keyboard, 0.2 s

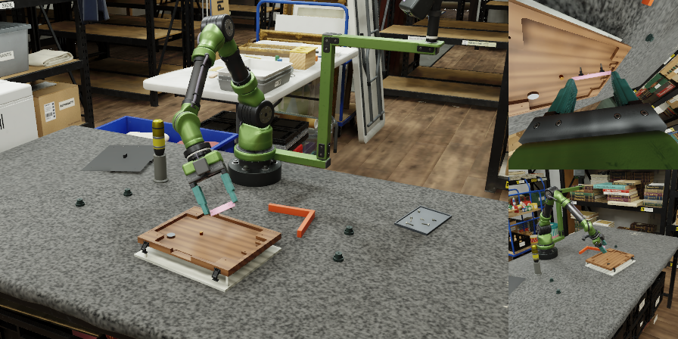R -80 620 1351, 40 80 -45, 91 -41 6, 64. Camera 731, 0 36 93, 100 -1 0

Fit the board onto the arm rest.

> d12 s13 k4 q7 j2 x10
